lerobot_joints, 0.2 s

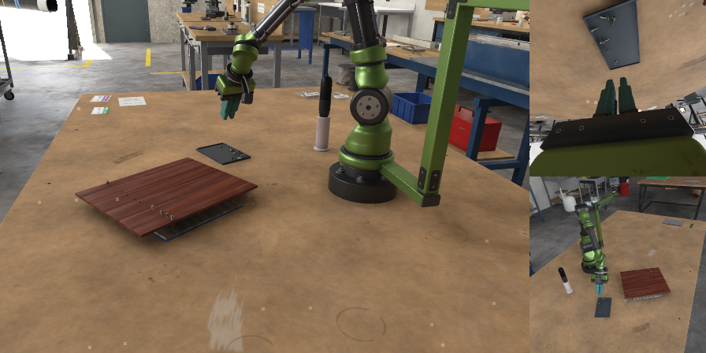R joints 36 10 -1 125 -48 30 61, 291 -293 126, 15 -47 -87, 95 33 -1, 11. Camera 472 911 459, -22 -89 -40, -97 23 2
{"j1.pos": 36.1, "j2.pos": 10.2, "j3.pos": -0.6, "j4.pos": 125.0, "j5.pos": -48.3, "j6.pos": 29.6, "j7.pos": 60.8, "grip.pos": 11}

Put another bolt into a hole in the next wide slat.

{"j1.pos": 29.5, "j2.pos": 16.5, "j3.pos": -6.8, "j4.pos": 125.5, "j5.pos": -74.1, "j6.pos": 27.1, "j7.pos": 94.3, "grip.pos": 11}
